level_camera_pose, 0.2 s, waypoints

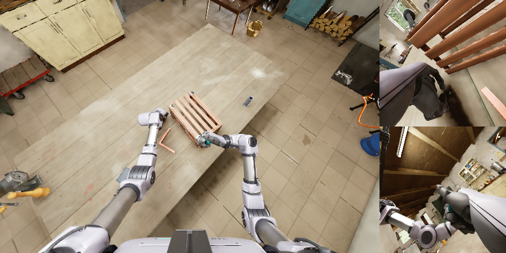R 33 537 101, -77 -5 -64, -56 -42 71, 0, tips 68 94 80, 21 32 66, 5 29 60, -10 27 56, -27 38 70. L -194 847 385, -6 100 3, -49 -1 -87, 1, tips 16 -35 108, 22 -58 109, 5 -44 74, -11 -40 66, -27 -37 60. Base. Head 0 69. Camera 869, 0 93 36, 100 0 0
R508634275423495436444458571000t500500500i500500500m500500500r500500500l500500500 L451712346494600503451499413001t500500500i500500500m500500500r500500500l500500500 B500500500 E500500

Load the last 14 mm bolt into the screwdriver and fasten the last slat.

R509635273424497435444453568000t496501500i500502498m500504499r500502496l500500497 L451712346494600503451499413002m500500499r500500499
